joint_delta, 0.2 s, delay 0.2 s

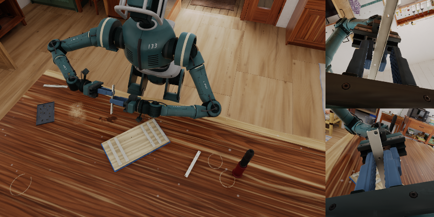R joints 48 68 -62 124 -17 38 -122, 352 -76 219, -1 100 0, 86 1 51, 13. L joints 39 38 -55 119 -64 29 92, 368 -56 193, 2 -100 1, 86 2 50, 34. Torso joints 299. Base. Camera 978 407 1072, -57 -20 -80, -32 95 -1

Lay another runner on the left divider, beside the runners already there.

R500500500500500500500494 L500500500500500500500473 B500500500
